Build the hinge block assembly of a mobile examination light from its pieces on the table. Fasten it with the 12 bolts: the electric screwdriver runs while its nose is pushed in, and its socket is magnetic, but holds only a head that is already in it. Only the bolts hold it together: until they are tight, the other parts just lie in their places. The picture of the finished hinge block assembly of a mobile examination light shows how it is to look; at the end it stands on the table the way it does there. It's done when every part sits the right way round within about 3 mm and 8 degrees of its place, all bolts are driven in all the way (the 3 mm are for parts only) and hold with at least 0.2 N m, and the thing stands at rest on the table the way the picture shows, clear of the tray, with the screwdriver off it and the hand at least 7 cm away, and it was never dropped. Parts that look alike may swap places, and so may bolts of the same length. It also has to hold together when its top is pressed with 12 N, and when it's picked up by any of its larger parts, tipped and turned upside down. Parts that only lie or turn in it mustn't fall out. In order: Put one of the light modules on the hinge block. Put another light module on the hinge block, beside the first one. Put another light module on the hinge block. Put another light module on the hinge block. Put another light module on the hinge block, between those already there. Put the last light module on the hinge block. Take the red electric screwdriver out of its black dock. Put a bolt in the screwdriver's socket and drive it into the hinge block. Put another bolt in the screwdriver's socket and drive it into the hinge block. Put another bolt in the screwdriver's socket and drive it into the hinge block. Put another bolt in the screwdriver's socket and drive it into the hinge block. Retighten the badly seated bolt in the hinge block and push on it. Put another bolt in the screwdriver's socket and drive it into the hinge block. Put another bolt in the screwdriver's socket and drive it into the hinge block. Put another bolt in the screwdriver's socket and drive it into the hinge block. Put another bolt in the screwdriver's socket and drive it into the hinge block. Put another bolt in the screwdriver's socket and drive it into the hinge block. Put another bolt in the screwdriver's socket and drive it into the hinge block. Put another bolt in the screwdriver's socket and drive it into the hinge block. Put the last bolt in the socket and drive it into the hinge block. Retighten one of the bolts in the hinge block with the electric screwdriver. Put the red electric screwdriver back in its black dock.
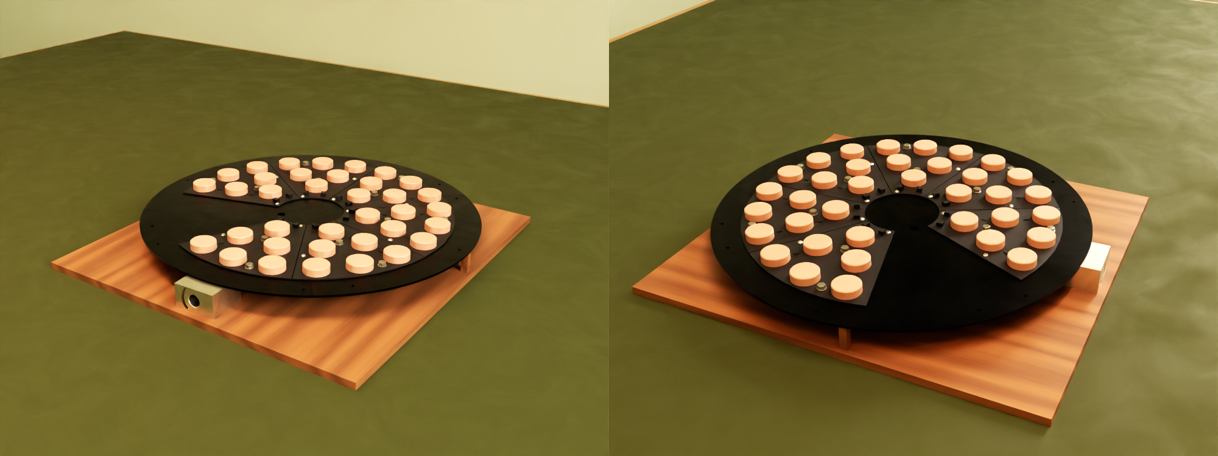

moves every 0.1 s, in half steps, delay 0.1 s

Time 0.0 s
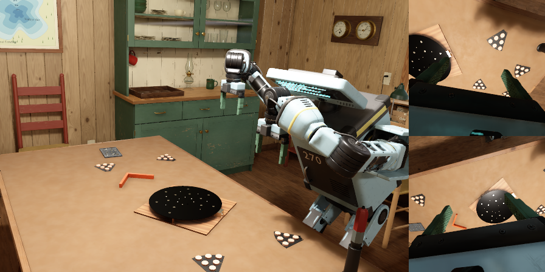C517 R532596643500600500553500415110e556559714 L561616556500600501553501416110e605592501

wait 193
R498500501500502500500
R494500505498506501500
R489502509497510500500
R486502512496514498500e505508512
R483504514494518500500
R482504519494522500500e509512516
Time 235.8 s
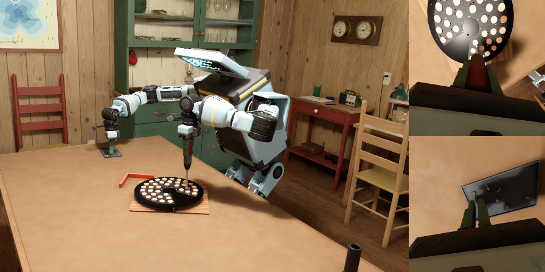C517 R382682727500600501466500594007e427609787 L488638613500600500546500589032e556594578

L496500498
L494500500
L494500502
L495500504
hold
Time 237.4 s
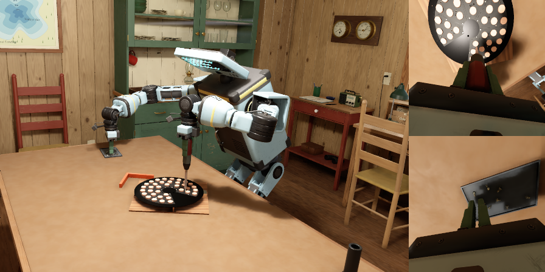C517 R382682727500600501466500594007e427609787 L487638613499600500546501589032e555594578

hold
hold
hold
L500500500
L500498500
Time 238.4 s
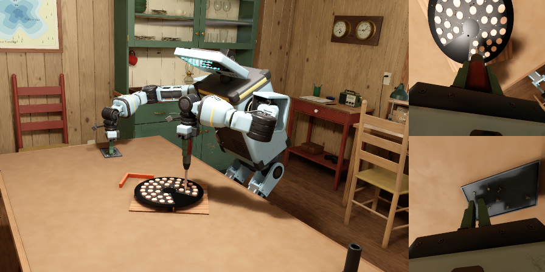C517 R382682727500600501466500594007e427609787 L487638613500600500546500589032e555594578

L503500503
L503500503
L503500503
hold
hold
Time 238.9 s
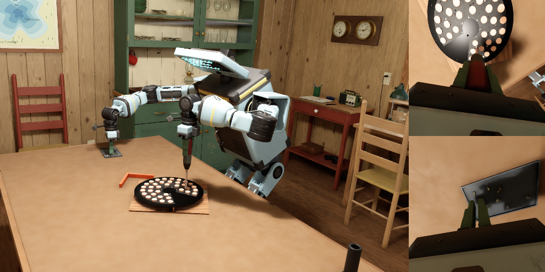C517 R382682727500600501466500594007e427609787 L488638614500600500546501589032e555594578

L500500497
L499500496
L496500495
L496500495
hold
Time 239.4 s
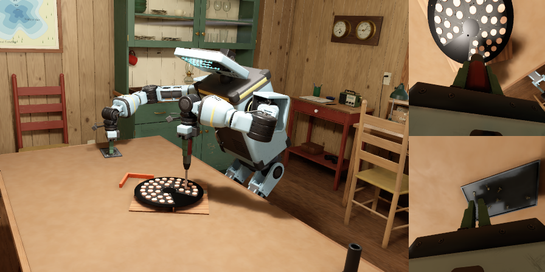C517 R382682727500600501466500594007e427609787 L487638613500600500546500589032e555594578

L499502498
L500502500
L501502502
L503504503
hold
hold
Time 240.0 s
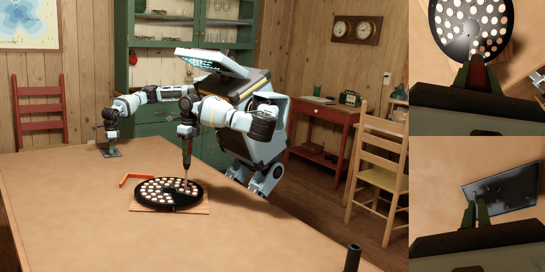C517 R382682727500600501466500594007e427609787 L487638613499600499546501589032e555594578

hold
hold
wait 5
L498500501
L498498501
L497498500
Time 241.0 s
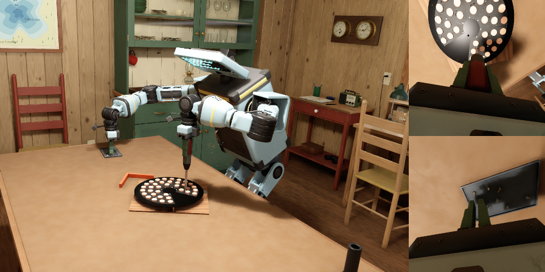C517 R382682727500600501466500594007e427609787 L487638613500600500546500589032e555594579

L497498500
hold
L501500502
hold
L503500503
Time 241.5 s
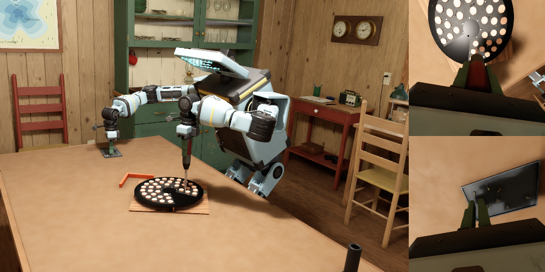C517 R382682727500600501466500594007e427609787 L487638613500600500546501589032e555594579

hold
L503500503
L503500503
hold
L502500499
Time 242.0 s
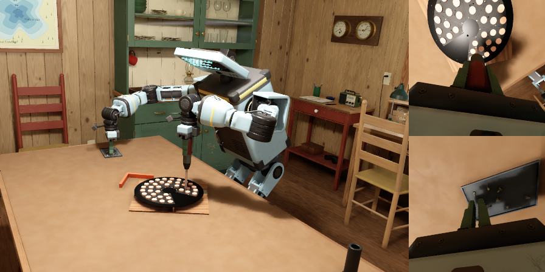C517 R382682727500600501466500594007e427609787 L487638614500600500546501589032e555594578

L502500496
L502500496
L499500496
L499500496
L497502497
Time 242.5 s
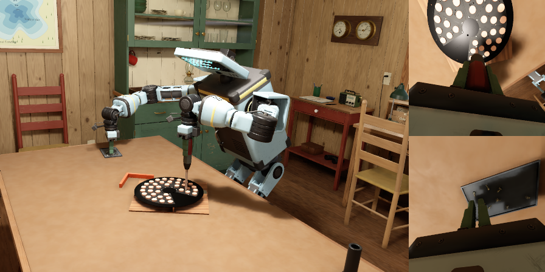C517 R382682727500600501466500594007e427609787 L488638613500600500546500589032e555594578

L497502497
hold
L498502501
L500504503
L500504503
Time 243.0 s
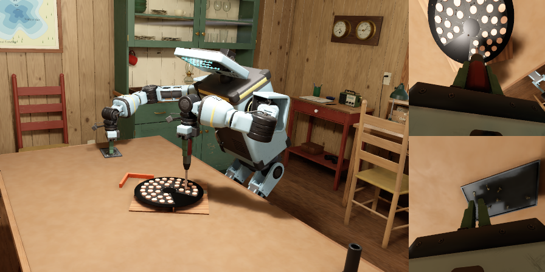C517 R382682727500600501466500594007e427609787 L487638613500600500546500589032e555594578

L500504503
hold
hold
hold
hold
hold
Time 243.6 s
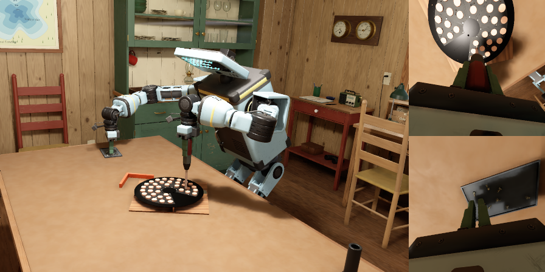C517 R382682727500600501466500594007e427609787 L487638613500600499546501589032e555594578

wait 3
L498500501
L496498501
L496498501
L496498501
hold
L500500500
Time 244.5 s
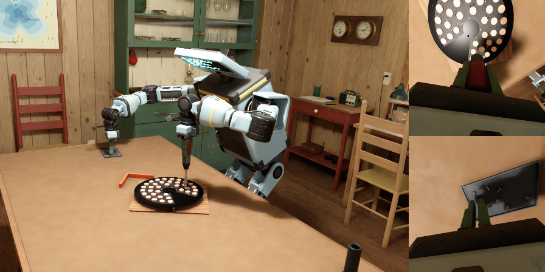C517 R382682727500600501466500594007e427609787 L486638614500600500546500589032e554594579

L501500502
L503500503
L504500505
hold
L503500503
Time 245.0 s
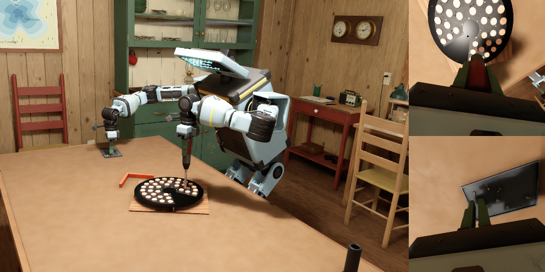C517 R382682727500600501466500594007e427609787 L487638614500600500546501589032e554594579

L504500502
L504500499
L505500496
L503500495
L503500495
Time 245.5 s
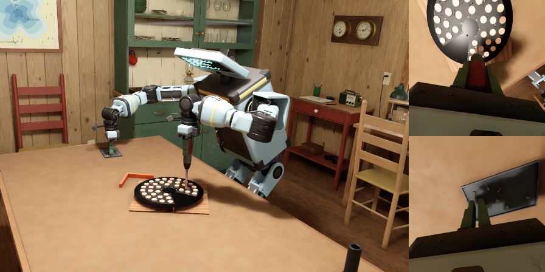C517 R382682727500600501466500594007e427609787 L488638614500600500546500589032e555595578

L500500494
L497500497
L496500495
L495500497
hold
